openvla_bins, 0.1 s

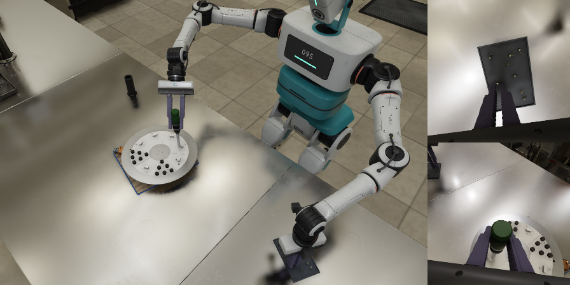R -142 -62 1153, -2 100 8, -100 -2 0, 30. L 257 389 997, 0 70 71, 96 -20 19, 10. Base. Camera 1025, 1 -65 -76

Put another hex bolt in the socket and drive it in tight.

128 128 128 128 128 128 1 128 129 129 128 128 128 0 128 128 128
